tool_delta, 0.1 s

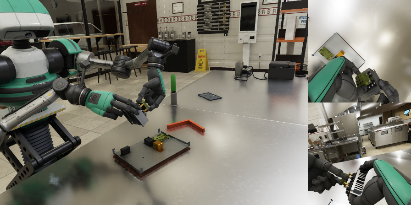R -94 249 673, 73 59 36, 57 -22 -79, 66, tips 14 6 124, 23 88 125, 6 88 126, -10 43 56, -22 42 51. L -51 245 703, -64 47 -61, -50 -86 -14, 14, tips 15 -27 124, 15 -68 125, 7 -45 63, -10 -43 56, -22 -42 51. Base. Camera 484, -2 32 95, 100 6 0

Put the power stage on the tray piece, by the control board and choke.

R500500500500500500507t501496500i500505500m500505500r500499501l500500500 L500501500500500500486t503466486i507535485m500500500r500500500l501501501 B500500500
